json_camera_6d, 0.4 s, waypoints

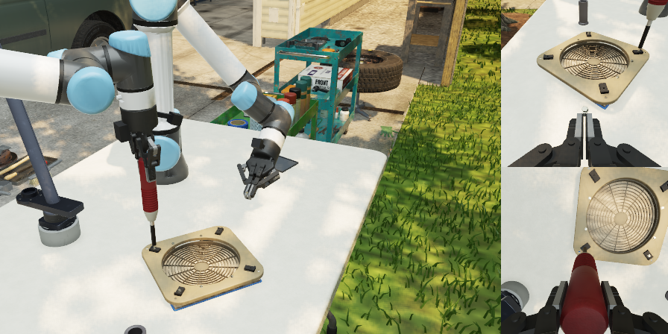R -232 2 1085, 2 89 46, 57 37 -74, 35. L 0 62 1306, -34 80 -49, -92 -18 35, 2. Camera 732, 1 -90 -44
{"right": {"position": [-0.232, 0.002, 1.085], "rotation": [0.821, -0.278, 0.498, 0.570, 0.367, -0.735], "gripper": 0.035}, "left": {"position": [0.000, 0.062, 1.306], "rotation": [-0.190, -0.573, -0.797, -0.922, -0.176, 0.346], "gripper": 0.002}}

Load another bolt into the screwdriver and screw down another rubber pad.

{"right": {"position": [-0.198, -0.038, 1.089], "rotation": [0.926, -0.192, 0.326, 0.377, 0.412, -0.830], "gripper": 0.026}, "left": {"position": [0.000, 0.062, 1.306], "rotation": [-0.190, -0.573, -0.797, -0.922, -0.176, 0.346], "gripper": 0.000}}
